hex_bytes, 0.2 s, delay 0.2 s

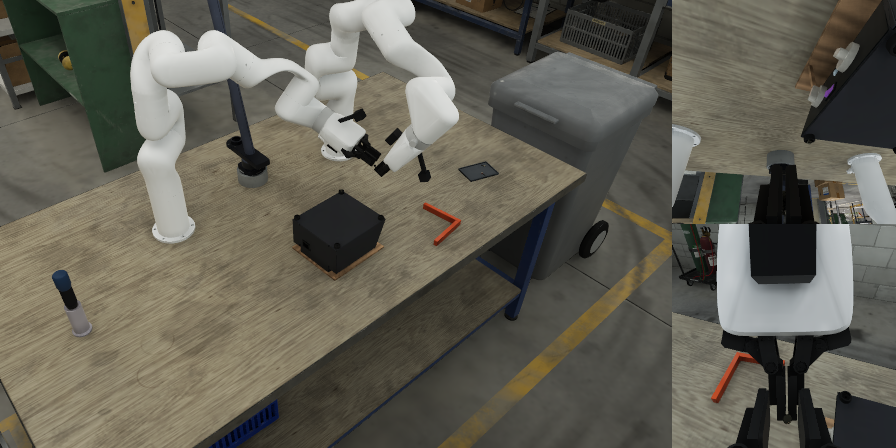R 106 929 1384, 80 41 -44, -48 0 -88, 20. L 147 954 1360, -51 82 26, -48 -2 -88, 2. Camera 1172, 1 65 76, 100 -1 0

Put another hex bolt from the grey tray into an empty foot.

7F87F9813800800800DCD800800800800800800FF8
